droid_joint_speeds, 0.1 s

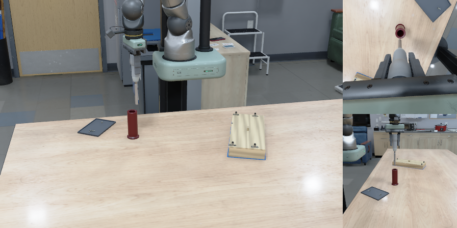R joints 49 25 23 103 -12 54 53, 464 -257 277, -1 1 -100, -96 -26 0, 35. Torso joints 564. Base. Camera 2040 -420 771, -90 17 -39, 19 98 0

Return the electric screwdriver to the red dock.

[0.05, 0.11, -0.05, -0.05, -0.03, -0.06, -0.08, 0.77, 0.000, 0.000, 0.000, 0.00]
